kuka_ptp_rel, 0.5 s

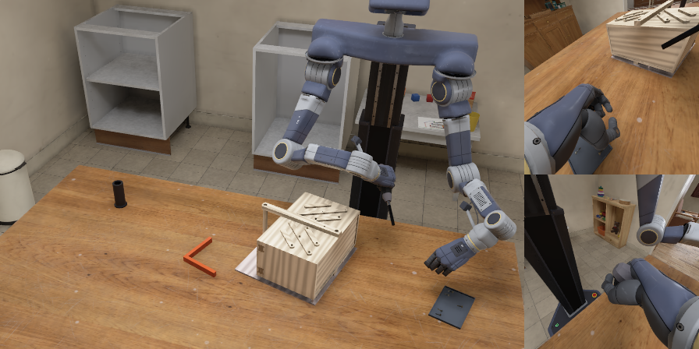R joints 16 37 -69 92 87 -101 -38, 225 28 198, -48 -19 -85, -47 88 7, 0, tips 35 64 103, 20 38 67, 5 37 67, -9 33 63, -22 31 61. L joints 44 28 -28 67 56 -94 -53, 459 243 86, -30 -30 -91, -71 71 0, 3, tips 18 -34 106, 18 -61 108, 6 -44 74, -10 -40 66, -21 -39 60. Torso joints 652. Base. Camera 1864 80 1230, -81 -23 -53, -28 96 2

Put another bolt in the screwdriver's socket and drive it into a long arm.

R: PTP_REL {A1 6.27, A2 -4.96, A3 -12.62, A4 -2.90, A5 -11.09, A6 1.03, A7 -26.44}
L: PTP_REL {A1 -0.02, A2 0.07, A3 0.01, A4 -0.06, A5 0.03, A6 -0.02, A7 0.02}
L: GRIP(3.5)
